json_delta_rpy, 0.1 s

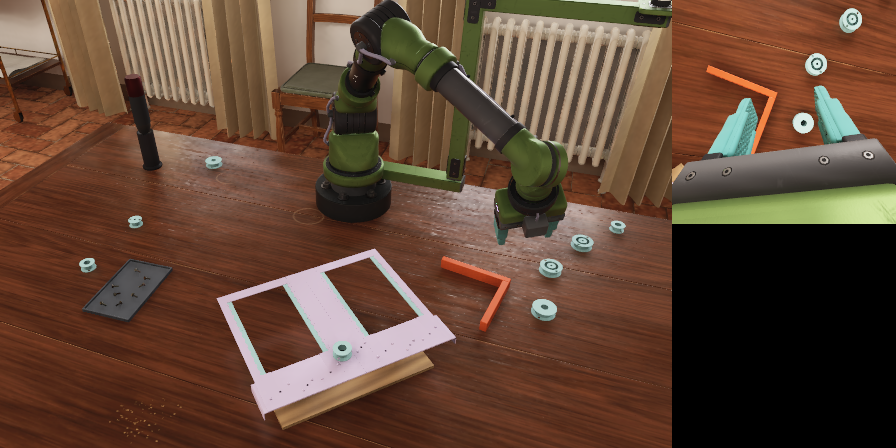R 201 370 907, -51 0 -86, -34 92 20, 65. Camera 1028 359 1478, -76 -30 -58, -35 93 -1

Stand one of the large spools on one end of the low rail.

{"arm": {"position": {"x": -15.9, "y": 11.2, "z": -6.8}, "rotation": {"roll": -2.3, "pitch": 2.8, "yaw": 1.7}}}
